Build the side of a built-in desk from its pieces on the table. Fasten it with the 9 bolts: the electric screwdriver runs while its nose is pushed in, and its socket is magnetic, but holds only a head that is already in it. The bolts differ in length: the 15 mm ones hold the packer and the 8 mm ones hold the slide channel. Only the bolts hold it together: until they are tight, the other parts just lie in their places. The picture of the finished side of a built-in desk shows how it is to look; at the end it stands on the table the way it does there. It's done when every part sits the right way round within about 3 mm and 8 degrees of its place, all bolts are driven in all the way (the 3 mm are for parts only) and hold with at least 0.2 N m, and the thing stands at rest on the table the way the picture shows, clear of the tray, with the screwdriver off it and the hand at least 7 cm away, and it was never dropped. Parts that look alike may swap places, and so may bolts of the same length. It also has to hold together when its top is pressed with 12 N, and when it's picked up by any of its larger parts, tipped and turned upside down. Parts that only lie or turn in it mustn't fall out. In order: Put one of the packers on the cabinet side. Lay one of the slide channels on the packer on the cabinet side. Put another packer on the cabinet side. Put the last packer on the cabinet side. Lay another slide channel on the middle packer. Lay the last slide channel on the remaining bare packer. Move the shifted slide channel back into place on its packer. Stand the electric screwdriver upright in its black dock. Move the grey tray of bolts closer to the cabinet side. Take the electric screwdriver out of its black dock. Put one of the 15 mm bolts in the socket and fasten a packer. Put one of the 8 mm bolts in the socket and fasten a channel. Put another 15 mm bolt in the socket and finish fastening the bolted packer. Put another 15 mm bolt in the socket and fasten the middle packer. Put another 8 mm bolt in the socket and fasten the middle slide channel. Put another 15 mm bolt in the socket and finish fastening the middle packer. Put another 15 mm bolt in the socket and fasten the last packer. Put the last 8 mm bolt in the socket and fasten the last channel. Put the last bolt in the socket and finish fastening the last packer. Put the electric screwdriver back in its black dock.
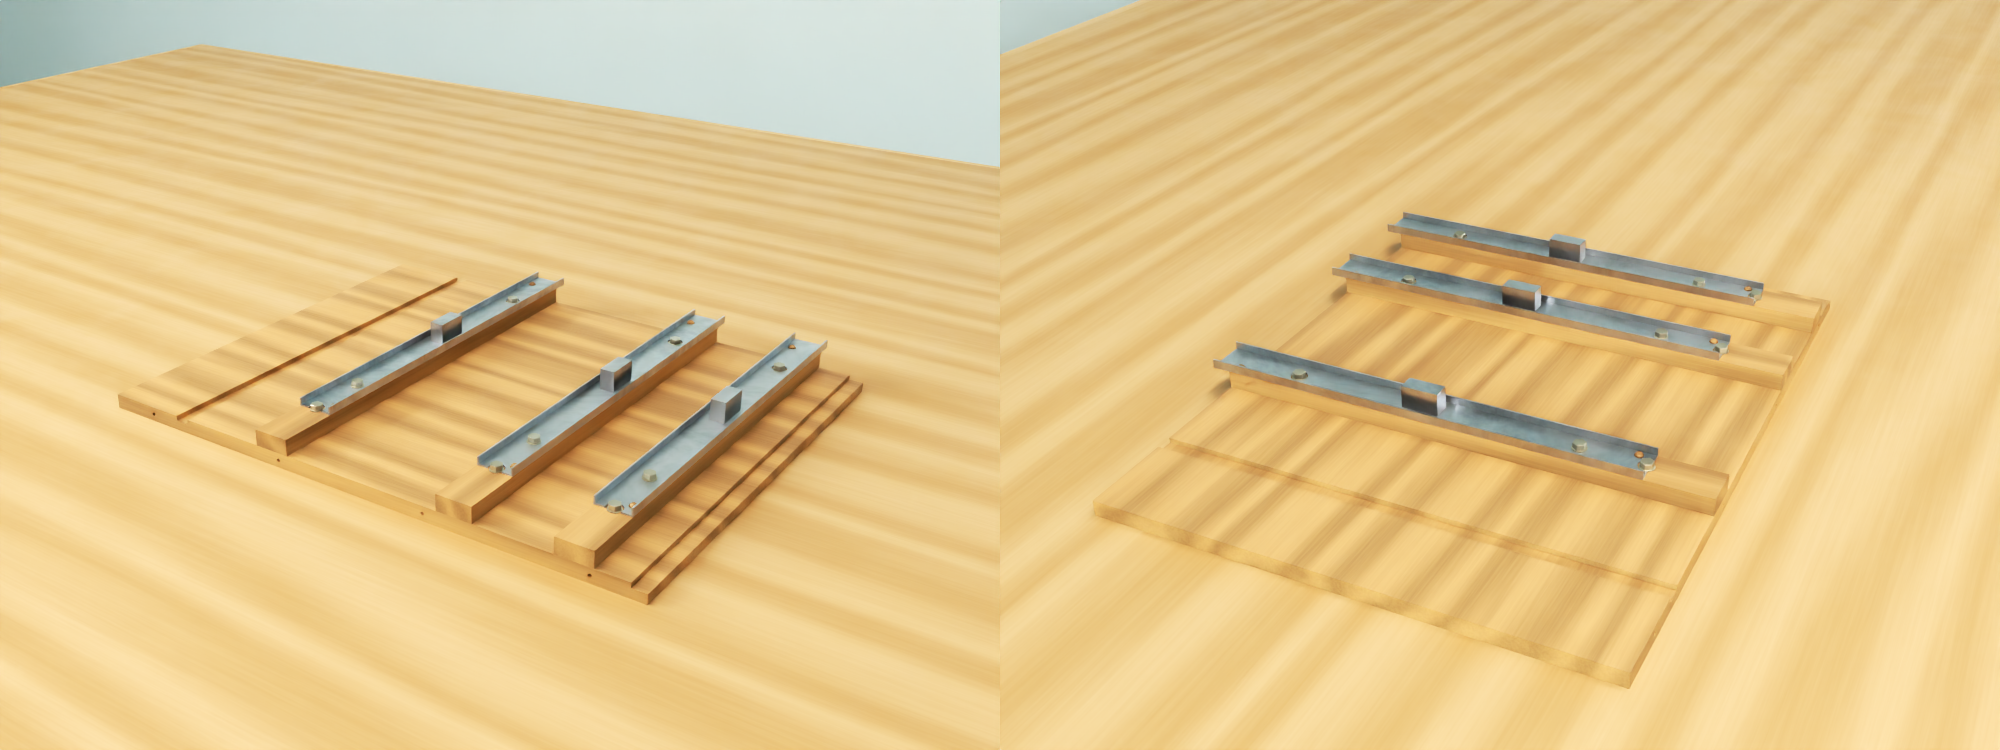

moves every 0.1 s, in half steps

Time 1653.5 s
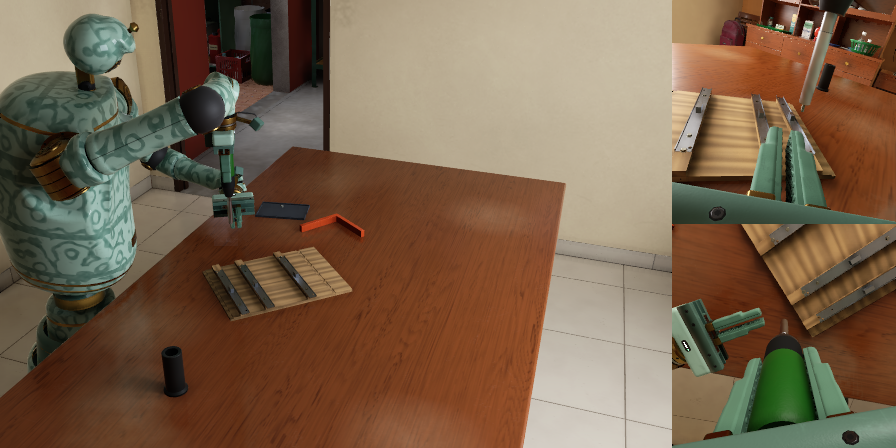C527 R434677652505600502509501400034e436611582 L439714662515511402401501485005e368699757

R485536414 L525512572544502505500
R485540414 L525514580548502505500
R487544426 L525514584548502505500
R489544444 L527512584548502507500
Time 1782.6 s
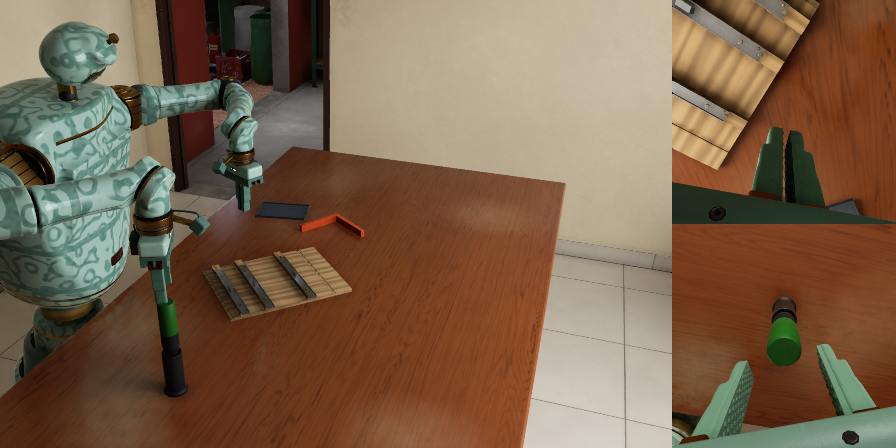C527 R421680529505600502508501400056e359625492 L444705662498600501431498573004e429646733

hold
hold
hold
hold
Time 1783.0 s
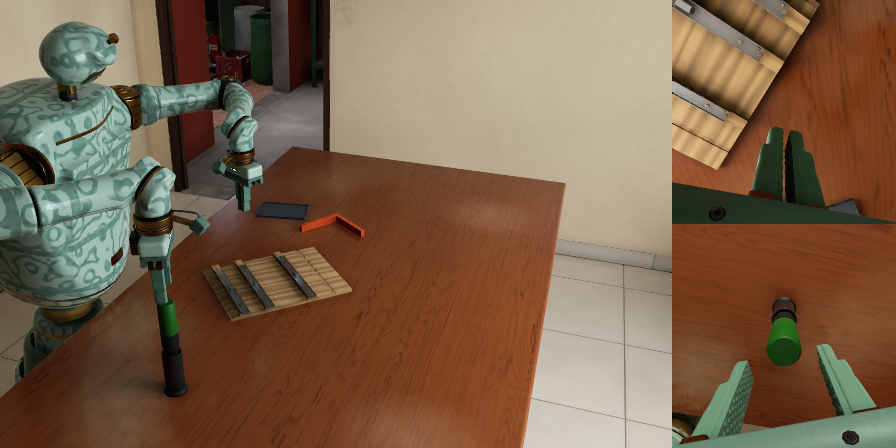C527 R421680529505600502508501400056e359625492 L444705662498600501431498573004e429646733

hold
hold
hold
hold
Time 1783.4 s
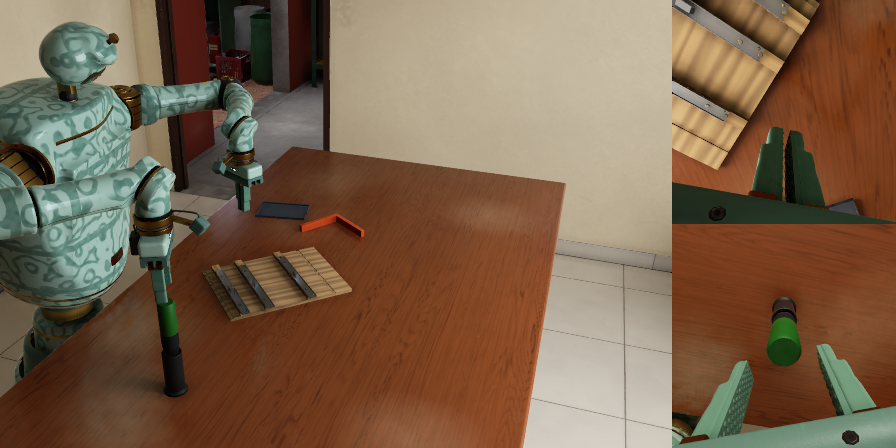C527 R421680529505600502508501400056e359625492 L444705662498600501431498573004e429646733

done
